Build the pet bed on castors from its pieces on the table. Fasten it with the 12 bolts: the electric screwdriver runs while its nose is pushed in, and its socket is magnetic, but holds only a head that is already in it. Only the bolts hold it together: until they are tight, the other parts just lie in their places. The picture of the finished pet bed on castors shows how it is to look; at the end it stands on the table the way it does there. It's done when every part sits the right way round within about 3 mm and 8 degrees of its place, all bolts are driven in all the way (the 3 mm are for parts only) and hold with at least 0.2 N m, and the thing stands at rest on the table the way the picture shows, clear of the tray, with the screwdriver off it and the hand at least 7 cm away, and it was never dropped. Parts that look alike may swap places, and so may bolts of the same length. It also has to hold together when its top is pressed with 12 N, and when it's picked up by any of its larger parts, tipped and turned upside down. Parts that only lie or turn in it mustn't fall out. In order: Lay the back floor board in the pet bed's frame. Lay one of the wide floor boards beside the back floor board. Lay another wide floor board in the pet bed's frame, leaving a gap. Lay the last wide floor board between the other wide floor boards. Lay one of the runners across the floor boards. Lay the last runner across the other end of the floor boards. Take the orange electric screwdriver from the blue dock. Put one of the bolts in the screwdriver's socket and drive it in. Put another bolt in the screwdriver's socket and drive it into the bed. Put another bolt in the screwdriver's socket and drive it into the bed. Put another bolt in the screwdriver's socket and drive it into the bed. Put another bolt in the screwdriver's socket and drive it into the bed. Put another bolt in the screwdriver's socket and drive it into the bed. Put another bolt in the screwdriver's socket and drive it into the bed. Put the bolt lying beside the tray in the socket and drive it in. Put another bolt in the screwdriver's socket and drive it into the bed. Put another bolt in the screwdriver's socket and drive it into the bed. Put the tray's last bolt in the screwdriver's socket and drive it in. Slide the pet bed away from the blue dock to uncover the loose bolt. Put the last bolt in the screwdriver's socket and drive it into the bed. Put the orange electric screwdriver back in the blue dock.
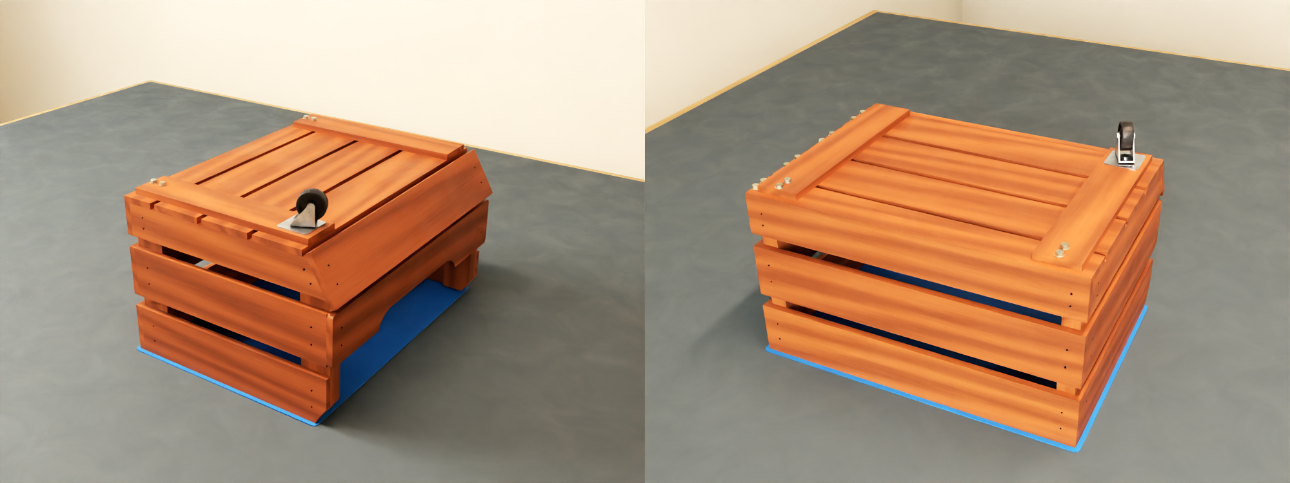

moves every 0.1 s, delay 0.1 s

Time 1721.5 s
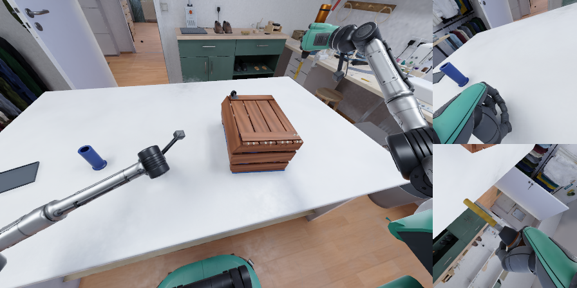C547 R592534418527512595404514526000t534564602i520539566m505538566r491534562l478532559e601549287 L451620322512597520584500446000t518461606i519448608m507455565r490457557l478459552e400577244 E486537

L499506498t500497498i500503498
Lt500499499i500501499
L500501499t500501500i500499500
hold
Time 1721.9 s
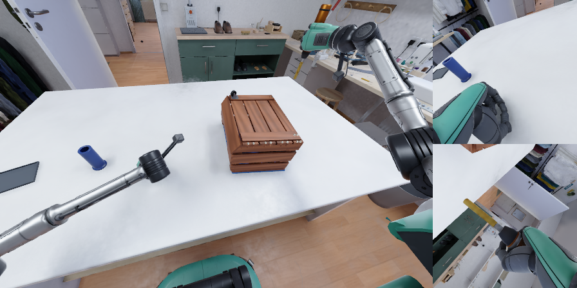C547 R592534418527512595404514526000t534564602i520539566m505538566r491534562l478532559e601549287 L451622321512597519585500447000t517461606i519448608m507455565r490457557l478459552e400578244 E486537

Lt500502500i500498500
Li500496500m500501502r500501502l500500502
Li499496500m500501505r500502504l500500503
Lm499500506r500500504l500501503
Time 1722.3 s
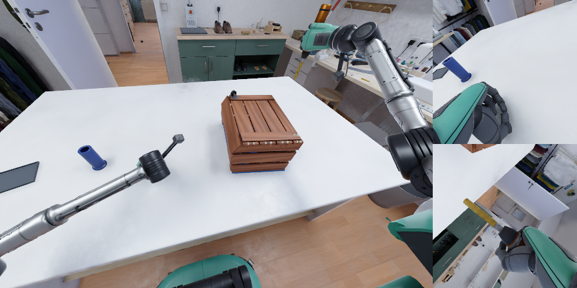C547 R592534418527512595404514526000t534565602i520539566m505538566r491534562l478532559e601549287 L451622321512597519585500447000t517463606i519445608m507456566r490458558l478459553e400578244 E486537

Lt500501500i499498500m499500506r500500504l501502505
Ri501507490 Lm500500505r499499503l501502503
Lr499500502l501501503
Lm500500502r500500502l500500502
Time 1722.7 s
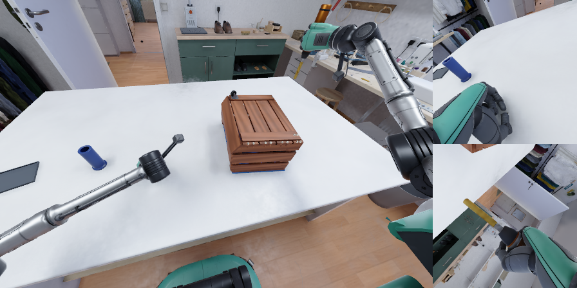C547 R592534418527512595404514526000t534564602i520539566m505538566r491534562l478532559e601549287 L451622321512597519585500447000t517463606i518442608m506457573r490458563l479461558e400578244 E486537

L500498499
L500496499r500501501
L500494499r500501501
L500495500
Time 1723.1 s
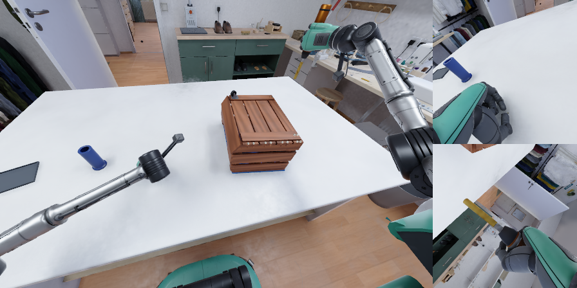C547 R592534418527512595404514526000t534564602i520539566m505538566r491534562l478532559e601549287 L451621321512597519585500447000t517464606i518442608m506457574r490459565l479461560e400577244 E486537

L500496500r500501501
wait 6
Rm500509492
hold
hold
Rl499509489
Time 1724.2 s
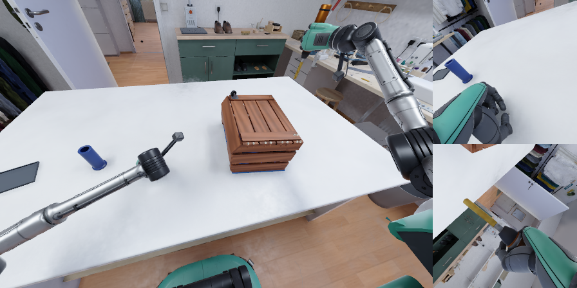C547 R592534418527512595404514526000t534564602i520539566m506537566r491534562l478532559e601549287 L451620321512597519585500447000t517464606i518442608m506457574r490460566l479461560e400577244 E486537

Ri500508491 L500499499
Rm500510493r498510493 L500497499e498497502
L499494499
L499488500500504500500
L500482501500510500500
L500476501500520500500
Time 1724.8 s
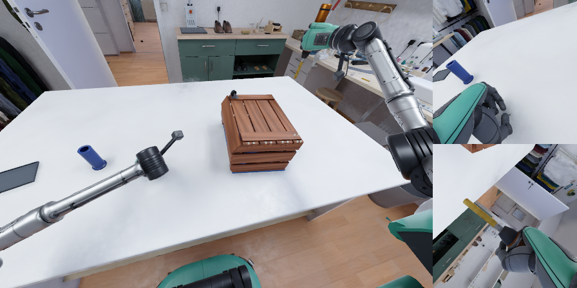C547 R592534417527512595404514526000t534564602i520539566m506538566r490534562l478532559e601549287 L451617321512597519583500444000t517464606i518442608m506457574r490460566l479461560e398575244 E486537

L501471501500527500500
L500467501500532499500e474474487
Rr499510492l500509488 L500466502500534499500
L500466503500534499500
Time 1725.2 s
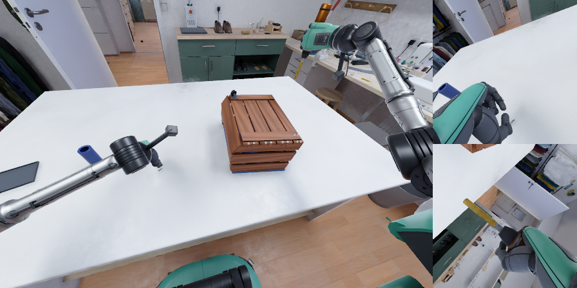C547 R592533417527512595404514526000t534564602i520539566m506538566r490534562l478532559e601549287 L451605321519597512555500416000t517464606i518442608m506457574r490460566l479461560e388565240 E486537

L500467503501534499500
L500472502501535499500
L500479502500535500500
L500488502500534500500e494486497
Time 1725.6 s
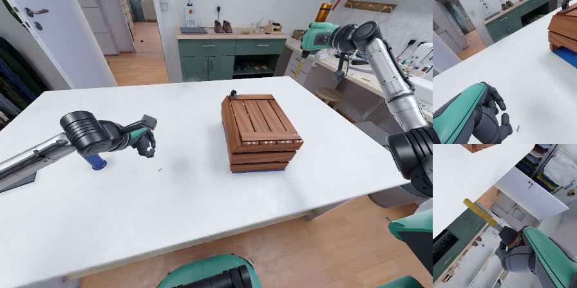C547 R592533417527512595404514526000t534564602i520539566m506538566r490534562l478532559e601549287 L452593322522597502508500400000t517464606i518442608m506457574r490460566l479461560e383557236 E486537

L500494503500534499500
L501497503500535499500
Rr499510492 L501498503500535499500t500501500
L501499502500534499500
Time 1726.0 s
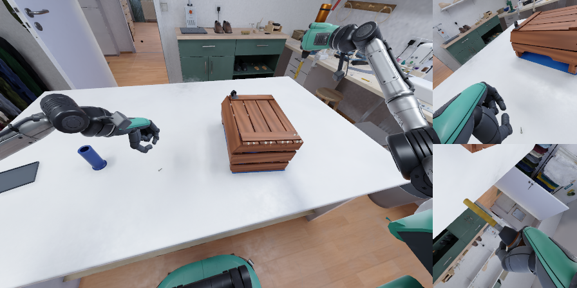C547 R592533417527512595404514526000t534564602i520539566m506538566r490534562l478532559e601549287 L452590323520598491459500409000t517464606i518442608m506457574r490460566l479461560e383555238 E486537

L501499502500534499500
L502498502500535500500
L502499502500535500500
Ri501507490 L502504502500534500500
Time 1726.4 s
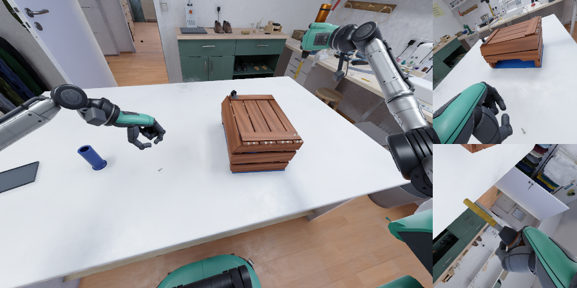C547 R592533417528512595404514526000t534564602i520539566m506538566r491534562l478532559e601549287 L453590324514597482421500439000t517465606i518442608m506457574r490460566l479461560e389557247 E486537

L502511502500534500500
L502519501500534500500
Rm499510493 L502526501500535500500i500499500
L503529501501535500500e531500527
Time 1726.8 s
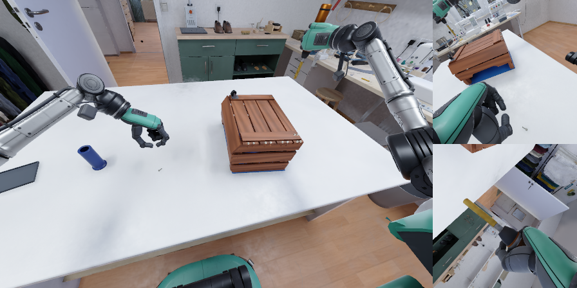C547 R592534417528512595404514526000t534564602i520539566m506538566r491534562l478532559e601549287 L453596324505597477401501484000t517465606i518442608m506457574r490460566l479461560e400559258 E486537

L503529501501534501500
L502528501501533501500
L502528500500532500500
L502525500500525500500
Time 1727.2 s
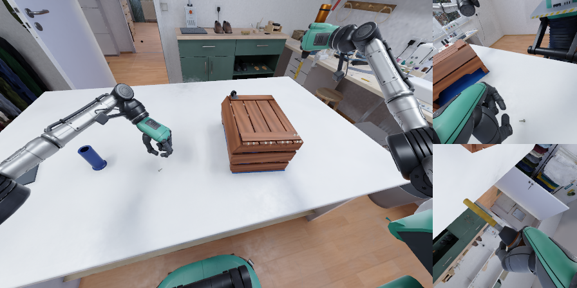C547 R592534418528512595404514526000t534564602i520539566m505538566r491534562l478532559e601549287 L454608325493597478405501532001t517465606i518441608m506456574r490460566l479461560e415558269 E486537

L501521500501517501500
L500514500501509501500
L499508500
Ri500508491m500510493r499510493 L500503500500501500500
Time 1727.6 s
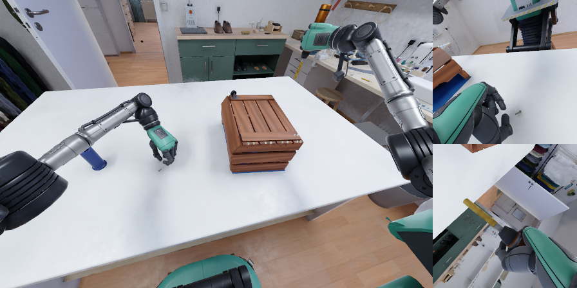C547 R592534418528512595404514526000t534564602i520539566m505538566r491534562l478532559e600549287 L454616325488597480415500552001t517465606i518441608m506456574r490460566l479461560e422559271 E486537

hold
hold
L499499499
hold
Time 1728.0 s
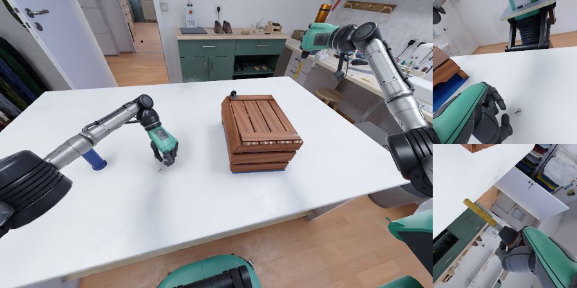C547 R592534418527512595404514526000t534564602i520539566m505538566r491534562l478532559e600549287 L454617325488597480415500553001t517465606i518441608m506456574r490460566l479461560e422559272 E486537

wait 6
Rr499510492
hold
hold
Ri501507490
hold
Rm500509492
hold
hold
hold
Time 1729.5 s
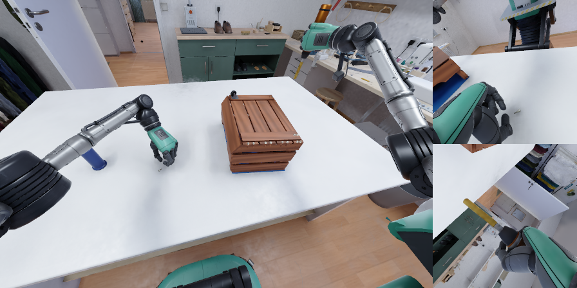C547 R592534418527512595404514526000t534564602i520539566m506537566r491534562l478532559e601549287 L454617325488597480415500552001t517465606i518441608m506456574r490460566l479461560e422559271 E486537

hold
Rm500510493
hold
hold
hold
Ri500508491
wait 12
Rm499510493
hold
hold
hold
Rr498510493
hold
Ri501508491
hold
Rm500510493
hold
Rr499510492
hold
hold
hold
hold
hold
hold
Ri501507490
hold
hold
hold
hold
hold
hold
hold
Ri500508491
Rm500509492r499510492
hold
hold
hold
hold
Rm500510493
hold
hold
hold
L499500499
L498502497
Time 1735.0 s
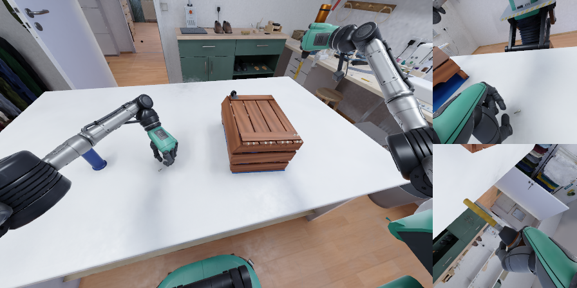C547 R592534418527512595404514526000t534564602i520539566m506538566r491534562l478532559e601549287 L454617325488597480415500552001t517465606i518441608m506456574r490460566l479461560e422559271 E486537

L497505494500501500500
L496507492500502500500
L495508492
L495507494501501500500
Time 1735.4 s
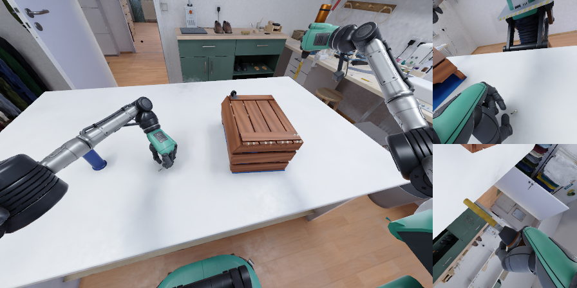C547 R592534418527512595404514526000t534564602i520539566m506538566r491534562l478532559e601549287 L453619323488597481416500554001t517465606i518441608m506456574r490460566l479461560e419561270 E486537

L497506496
L498505497
L499505499
L500504500
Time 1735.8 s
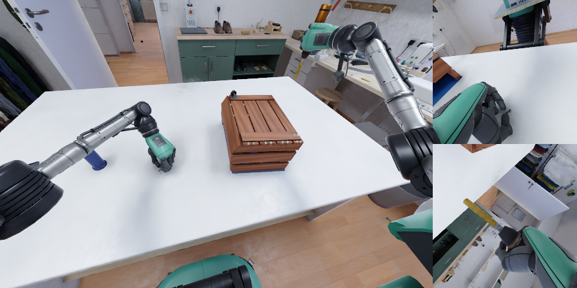C547 R592534418527512595404514526000t534564602i520539566m506538566r491534562l478532559e601549287 L451622321488597481416500554001t517465606i518441608m506456574r490460566l479461560e418562269 E486537

hold
L500500499
hold
Rr499510493
hold
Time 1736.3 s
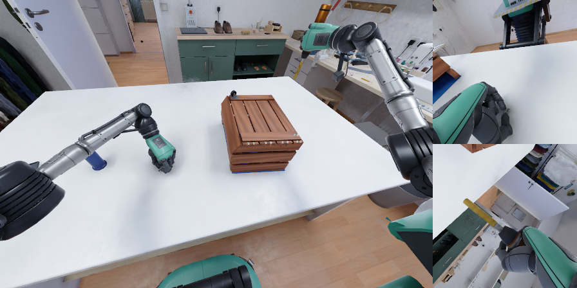C547 R592534418527512595404514526000t534564602i520539566m506538566r491534562l478532559e601549287 L451623321488597481416500554001t517465606i518441608m506456574r490460566l479461560e418562269 E486537

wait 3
Ri501507490
hold
L500500500t500498500i500502500
Rm499510493 Lt500496500i500505500
hold
Li500505500
Lt500497501i500504500
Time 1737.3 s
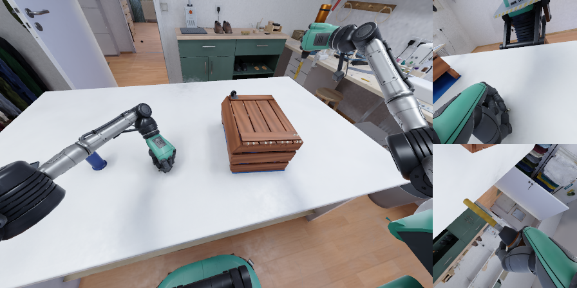C547 R592534418527512595404514526000t534564602i520539566m505538566r491534562l478532559e600549287 L451623322488597481416500554000t517461606i519445608m506457574r490460566l479461560e419562269 E486537

Rr499510492 Lt500497500
Lt500497500
Ri500508490 Lt500500499i500502498
Rm500510493 Lt501498498i501504497m500500497r500500497l500500498
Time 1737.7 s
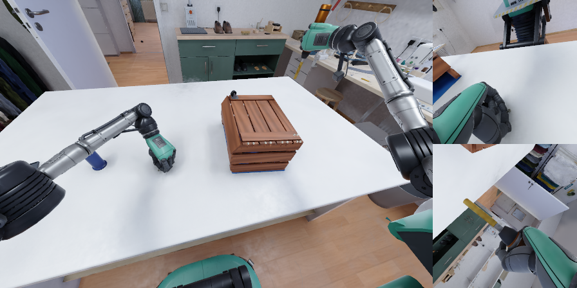C547 R592534418527512595404514526000t534564602i520539566m505538566r491534562l478532559e601549287 L451623322488598481416500554000t517460607i519447609m506457574r490460566l479461560e419562269 E486537

Ll501500497
Li501505498m500500497r500500497
Lm500500497r500500497l501499497
Lt500497498m500500497r500500497
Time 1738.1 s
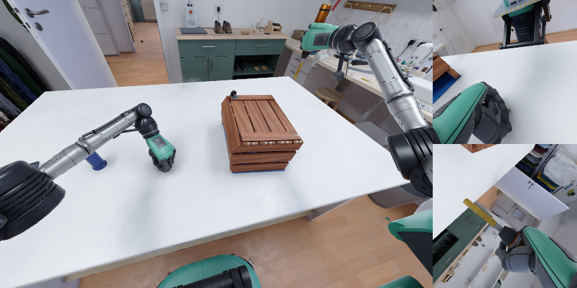C547 R592534418527512595404514526000t534564602i520539566m505538566r491534562l478532559e600549287 L451623322488597481416500554000t518460606i519448608m506457571r490460563l479461557e419562269 E486537

Lm500500497l500500498
Lm500500497r500500497l500500498
Lm500500497r500499498l500500498
Lr500499498l500499498
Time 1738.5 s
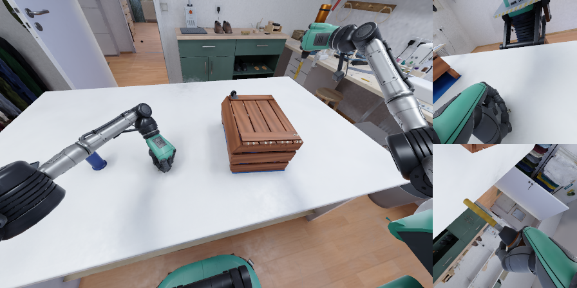C547 R592534418527512595404514526000t534564602i520539566m505538566r491534562l478532559e600549287 L452623322488597481416500554000t518461606i519448608m506456567r490460559l479460554e419562269 E486537

Lm500499498r500499499
Lr500499499l500499499
Lr500499499e512521495
hold
L499501498499500500500
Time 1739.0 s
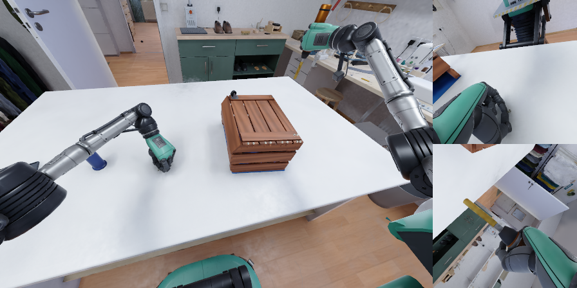C547 R592534418527512595404514526000t534564602i520539566m505538566r491534562l478532559e601549287 L452623322489598481416500554000t517461606i519448608m506455564r490458558l478459552e422568267 E486537

L499500499t501496499
hold
Rr498510492
hold
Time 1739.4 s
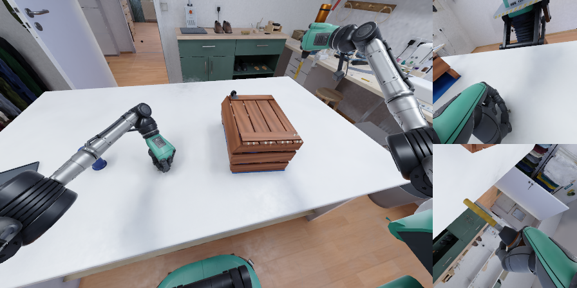C547 R592534418527512595404514526000t534564602i520539566m505538566r491534562l478532559e601549287 L451623321488597481416500555000t517461606i519448608m506455564r490458557l478459552e422567268 E486537

Ri501508491
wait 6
Rr499510493
hold
hold
hold
hold
Ri500508490r499510492
hold
Rm500509492
hold
hold
hold
hold
Rm500510493
L500499499
L500497499
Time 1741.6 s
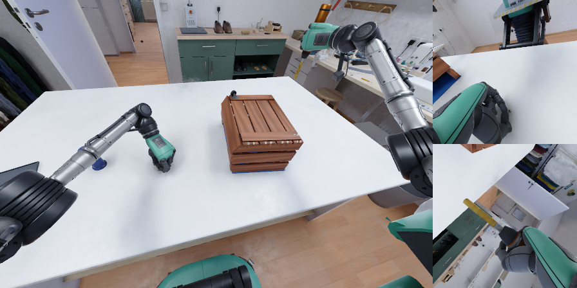C547 R592534418527512595404514526000t534564602i520539566m506537566r491534562l478532559e601549287 L451623321488597481416500555000t517461606i519448608m506455564r490458557l478459552e422567267 E486537

L500494500
L500491500500498500500
L499490501500493500500
L498492502500487500500
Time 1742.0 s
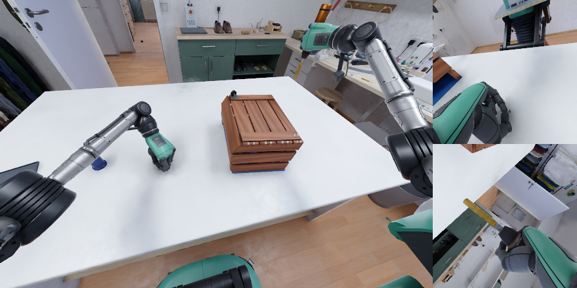C547 R592534418527512595404514526000t534564602i520539566m506538566r491534562l478532559e601549287 L451620321488597481415500553000t518460606i519448608m506455564r490458557l478459552e420567267 E486537

L497496503500482500500
L497498504500479500500
L497499504500477500500
L498498504501477500500
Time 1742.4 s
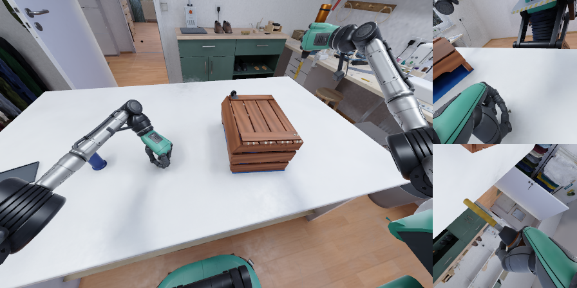C547 R592534418527512595404514526000t534564602i520539566m506538566r491534562l478532559e601549287 L451618323493597478404500529000t518460606i519448608m506455564r490458557l478459552e415570263 E486537

L498499503501477500500
L497500503500477499500
L497500503500477499500
L497499504500477500500
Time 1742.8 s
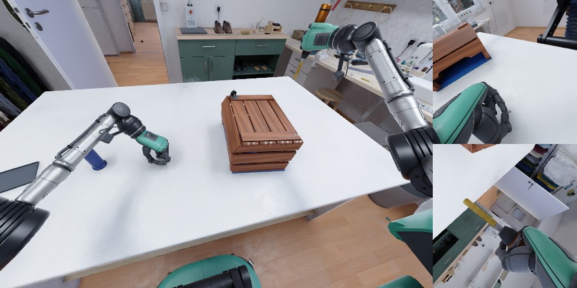C547 R592534418527512595404514526000t534564602i520539566m506538566r491534562l478532559e601549287 L450618325501597477400500495000t518460606i519448608m506455564r490458557l478459552e409574256 E486537

L498499504500477500500
L498499503500477500500e485506481
L498499502501477500500
L497499503501477500500
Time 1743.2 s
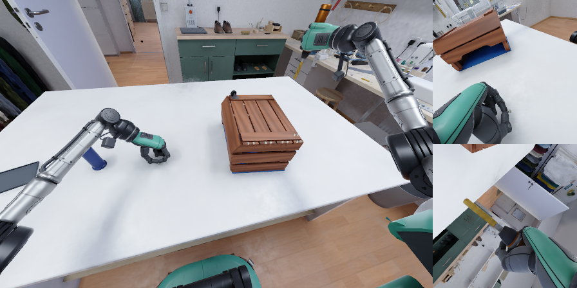C547 R592534417527512595404514526000t534564602i520539566m506538566r491534562l478532559e601549287 L449618327508597479407500462000t518460606i519448608m506455564r490458557l478459552e403577248 E486537

Ri501507491 L497499503500476500500
L498499503500477500500
L498499503501477500500
L498499503501477500500
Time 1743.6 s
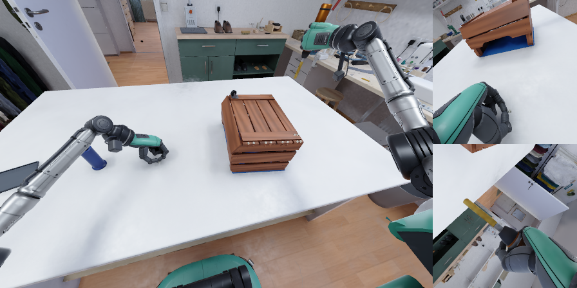C547 R592533417527512595404514526000t534564602i520539566m506538566r491534562l478532559e601549287 L449618328515597483425500434000t518460606i519448608m506455564r490458557l478459552e400579241 E486537

L498499503500477500500
L497499503500477500500
L498499502500477500500
L498499502500477500500
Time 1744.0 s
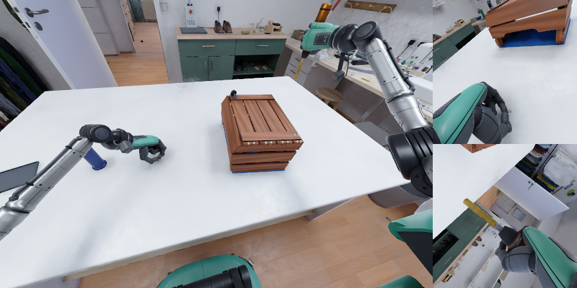C547 R592533417527512595404514526000t534564602i520539566m506538566r491534562l478532559e601549287 L448617330520597489451500413000t518460606i519448608m506455564r490458557l478459552e398581236 E486537

Rm499510493 L498499503500477500500
L498499503500477500500
L499499503501477500500
L499499502501479500500
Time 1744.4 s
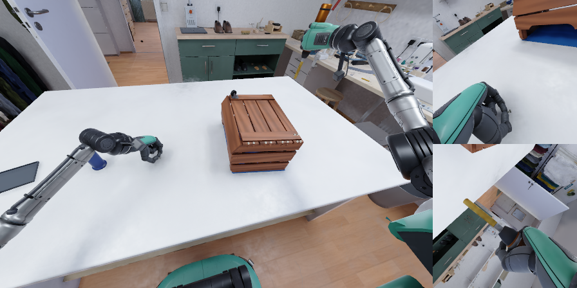C547 R592533417527512595404514526000t534564602i520539566m505538566r491534562l478532559e601549287 L447617331522597496483500402000t518460606i519448608m506455564r490458557l478459552e398583232 E486537

L499499502500484500500
L499499501500490500500
Rl499508489 L500499500500495500500
Rm500510493
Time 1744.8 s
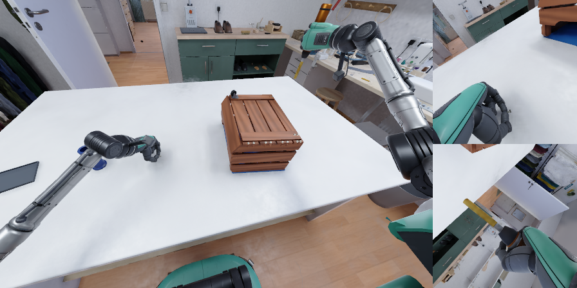C547 R592533417527512595404514526000t534564602i520539566m505538566r491534562l478532559e601549287 L447617333523597501503500400000t518460606i519448608m506455564r490458557l478459552e400585232 E486537

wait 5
Rl500509488
R499499499
R493499496 L500499500
R486500492499499500500i500508490 L500497500
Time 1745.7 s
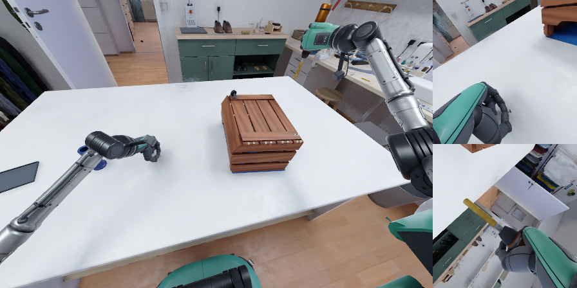C547 R592533417528512595404514526000t534564602i520539566m505538566r491534562l478532559e601549287 L447617332523597501504500400000t518460606i519448608m506455564r490458557l478459552e400585232 E486537

R474502487499497500500 L500493499
R464503483500496500500 L500488499500500499500
R458504479500495500500 L499484499501499496500
R456504477499495500500 L498483499503498491500
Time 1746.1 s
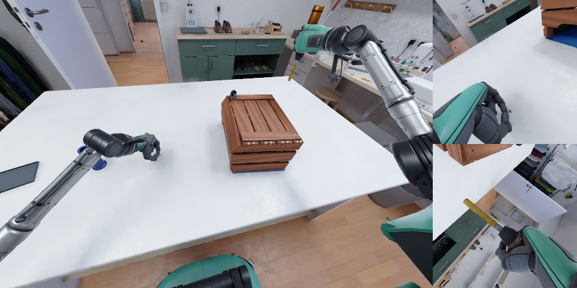C547 R579535412524511596404514522000t534564602i520539566m505538566r491534562l478532559e605551282 L447614333524597501504500400000t518460606i519448608m506455564r490458557l478459552e399584232 E486537

R455503477499495501500 L497486498504496485500
R454502477499495501500 L497489498505495480500
R454503477499495500500 L497491498506495477500
R455503478500496500500 L497491498507494476500
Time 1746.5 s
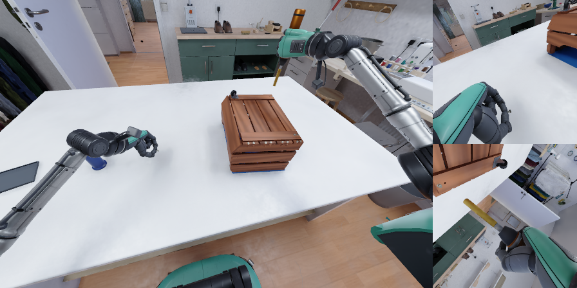C547 R561537402517512598402514515000t534564602i520539566m505538566r491534562l478532559e607553280 L447608332545589509510505401000t518460606i519448608m506455564r490458557l478459552e398586225 E486537

R456504479500496500500 L497491498507494476500
R456503479499495500500 L498492498507494476500
R455504478499495500500 L498492498507494476500
R455503478499495500500 L499493498507494475500
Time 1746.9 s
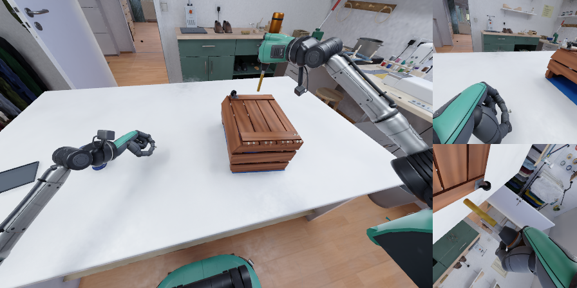C547 R542539394511512599401515509000t534564602i520539566m505538566r491534562l478532559e604557281 L447603332571567522521509403000t518460607i519448608m506455564r490458557l478459552e399590215 E486537

R455504478499495501500 L499493498506494475500
R456503478499495501500 L499493498506494476500
R456504478499495500500 L499493498507494476500
R455503478500495500500 L500493499507494476500
